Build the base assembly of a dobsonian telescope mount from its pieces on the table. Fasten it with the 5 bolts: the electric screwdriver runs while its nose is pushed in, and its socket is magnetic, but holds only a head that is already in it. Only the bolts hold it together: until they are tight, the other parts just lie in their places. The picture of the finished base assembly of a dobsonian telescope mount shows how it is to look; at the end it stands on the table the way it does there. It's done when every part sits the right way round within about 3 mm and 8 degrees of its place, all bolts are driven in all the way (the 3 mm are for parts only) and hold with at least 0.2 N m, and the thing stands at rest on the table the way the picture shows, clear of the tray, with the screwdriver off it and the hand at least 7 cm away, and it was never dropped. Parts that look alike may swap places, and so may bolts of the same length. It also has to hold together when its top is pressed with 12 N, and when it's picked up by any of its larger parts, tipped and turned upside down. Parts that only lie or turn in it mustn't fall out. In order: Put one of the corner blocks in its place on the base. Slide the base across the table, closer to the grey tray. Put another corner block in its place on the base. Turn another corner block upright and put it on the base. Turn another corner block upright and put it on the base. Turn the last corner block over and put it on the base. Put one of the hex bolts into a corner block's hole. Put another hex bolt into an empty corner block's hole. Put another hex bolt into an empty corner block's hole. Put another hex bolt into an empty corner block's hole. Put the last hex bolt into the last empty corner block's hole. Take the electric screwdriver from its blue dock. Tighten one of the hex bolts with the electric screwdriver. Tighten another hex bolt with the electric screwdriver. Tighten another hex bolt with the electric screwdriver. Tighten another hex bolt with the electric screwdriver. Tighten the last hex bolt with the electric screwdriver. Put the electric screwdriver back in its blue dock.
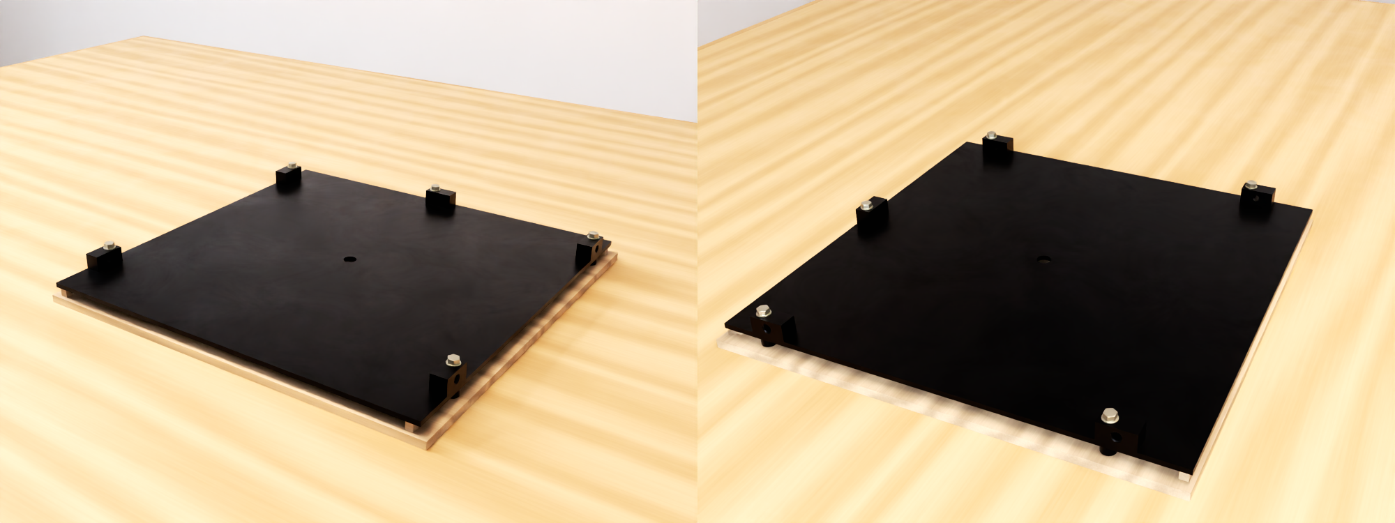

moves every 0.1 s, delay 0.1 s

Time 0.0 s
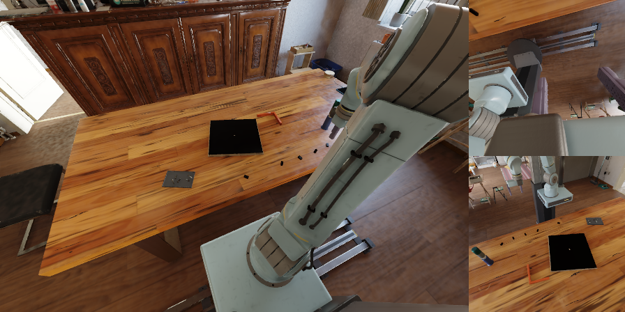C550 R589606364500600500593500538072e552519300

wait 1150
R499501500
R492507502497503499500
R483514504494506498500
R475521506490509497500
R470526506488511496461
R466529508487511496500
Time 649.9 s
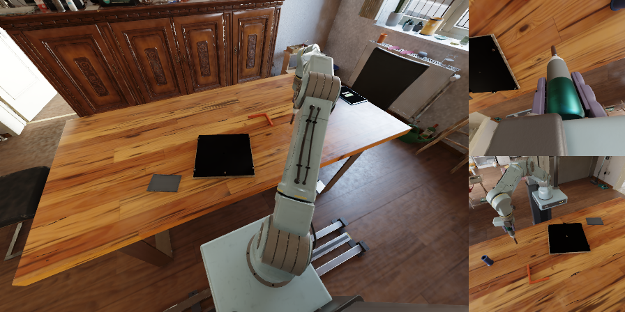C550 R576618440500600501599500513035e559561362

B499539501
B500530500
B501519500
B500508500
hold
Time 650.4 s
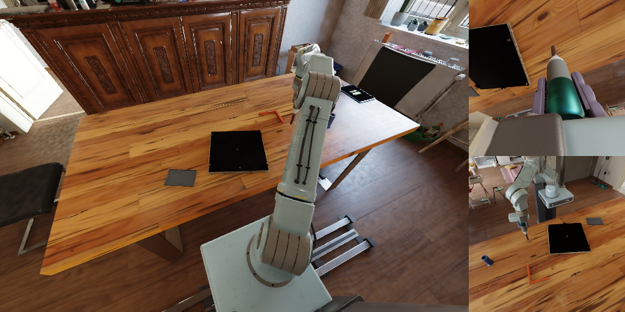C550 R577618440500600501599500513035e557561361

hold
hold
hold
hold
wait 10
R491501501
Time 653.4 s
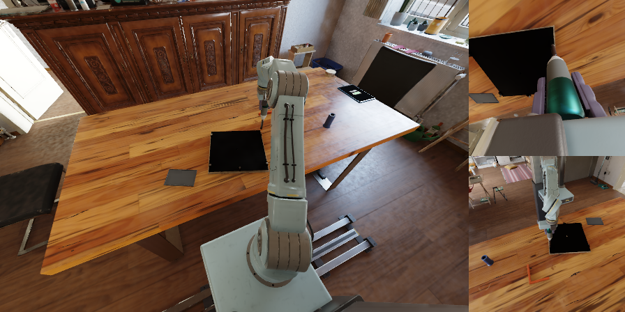C550 R537631445500600501599500513035e537561365

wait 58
R500503499
R501508497
R501511497
R501510497501501499500
R501508498
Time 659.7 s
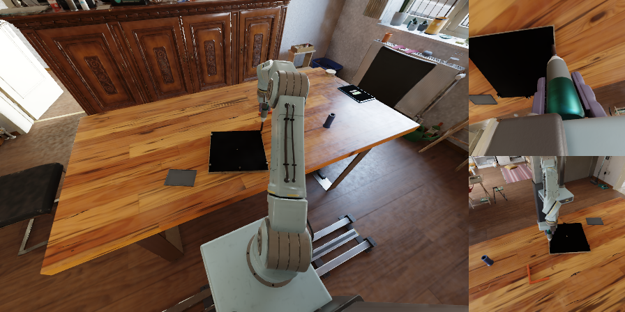C550 R537635444500600501599500513035e537561365

R500504499500500500500
R500502500
hold
hold
hold
hold
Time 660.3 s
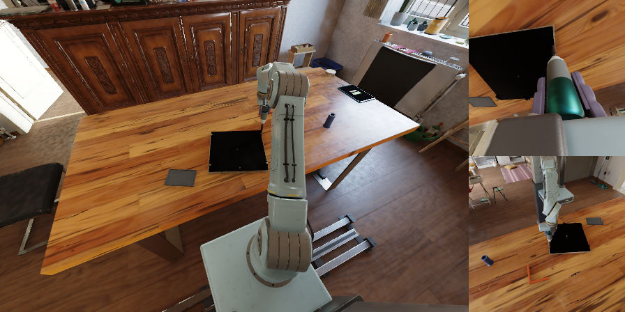C550 R537637443500600501599500512035e537562365

hold
hold
hold
hold
hold
R499499500
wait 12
R501498500
hold
hold
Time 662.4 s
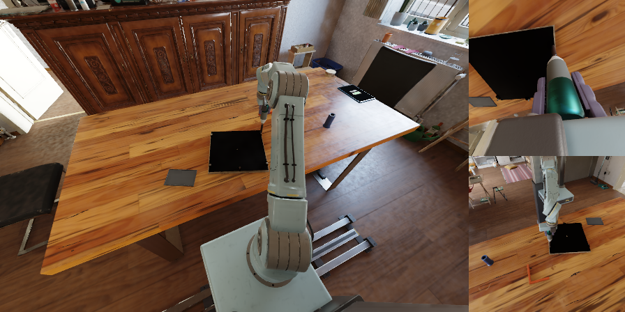C550 R537637443500600501599500512035e537562365

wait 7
R499499500
hold
hold
R500499499
hold
hold
R500499500
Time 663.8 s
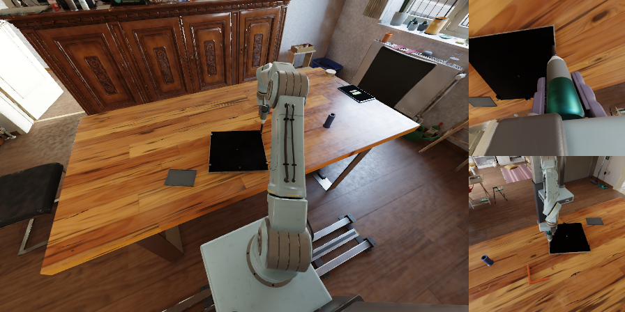C550 R537637443500600501599500512035e537561365

hold
hold
hold
R500499500
hold
R501499501
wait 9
R500500500
R500503500
R500504500e501505500
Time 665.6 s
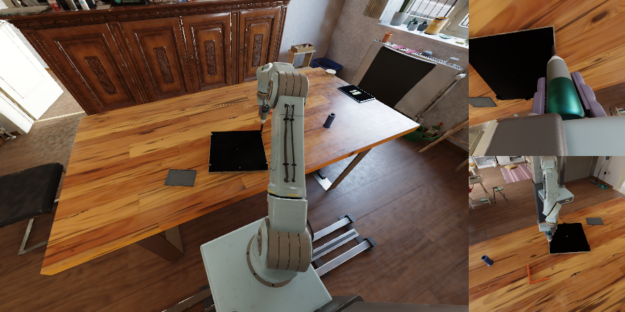C550 R537637444500600501599500512035e537562365

hold
hold
hold
hold
hold
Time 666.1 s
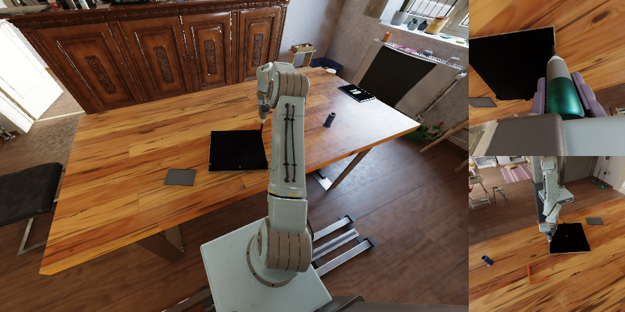C550 R537637444500600501599500512035e538562365

hold
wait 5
R500502499
R500503499
hold
hold
